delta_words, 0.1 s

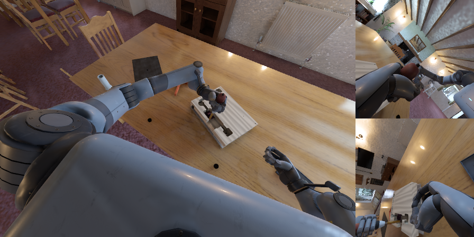R 378 528 123, -75 -1 66, 54 56 62, 0, tips 18 39 107, 24 50 109, 6 43 72, -13 41 64. L 167 432 254, -12 -3 -99, -99 2 12, 0, tips 38 -59 105, 24 -37 70, 6 -36 69, -12 -33 63. Base. Head 21 62. Camera 649, 0 88 47, 100 0 0

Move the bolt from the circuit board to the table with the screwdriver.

R right 0t500500500i500500500m500500499r500500500 L left 3 down 1 away 3 tipnear 1 tipright 1t499497498i498493487m503489491r502489489 B500500500
